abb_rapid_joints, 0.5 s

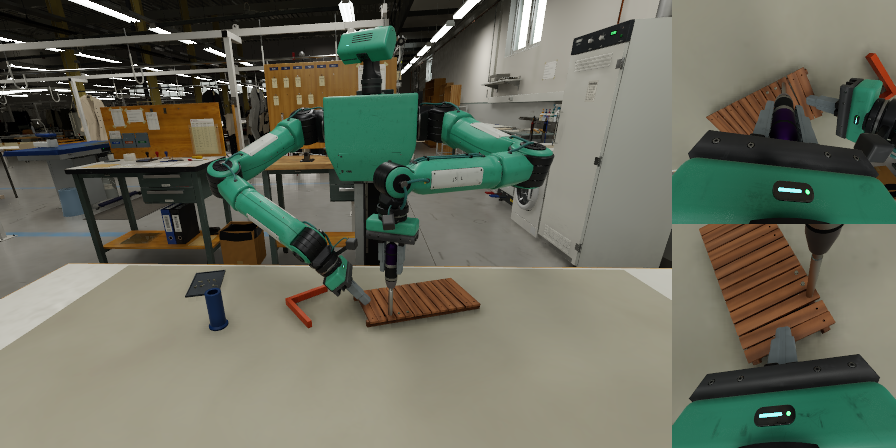R joints 70 26 -101 86 -72 38 -55, 572 30 37, -7 67 -74, 99 11 1, 0. L joints 75 28 -82 91 77 -91 49, 614 99 157, 0 0 -100, -24 -97 0, 29. Torso joints 653. Base. Camera 1316 118 515, -92 -20 -33, -19 98 -4
T_ROB_R: MoveAbsJ [70.2,26.4,-100.5,85.5,-71.8,37.7,-54.8], vmax, fine, tool0;
T_ROB_R: g_MoveTo 0.0;
T_ROB_L: MoveAbsJ [75.4,27.7,-82.2,91.2,77.1,-90.8,48.8], vmax, fine, tool0;
T_ROB_L: g_MoveTo 29.4;
Set_torso [652.8];
Set_base [0.0,0.0,0.0];

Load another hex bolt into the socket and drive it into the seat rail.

T_ROB_R: MoveAbsJ [70.0,26.2,-100.7,85.1,-71.9,37.8,-54.8], vmax, fine, tool0;
T_ROB_R: g_MoveTo 1.1;
T_ROB_L: MoveAbsJ [75.0,27.7,-82.4,90.9,76.9,-90.4,48.6], vmax, fine, tool0;
T_ROB_L: g_MoveTo 0.3;
Set_base [0.0,0.1,0.0];
